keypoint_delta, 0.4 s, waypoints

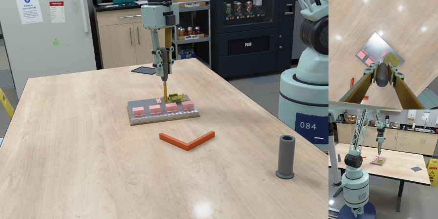R -27 378 1339, -1 100 -1, 71 1 70, 31. Base. Camera 550, -2 38 93, 100 6 0

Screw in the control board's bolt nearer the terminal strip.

R500506500522501520478500478 B500500500
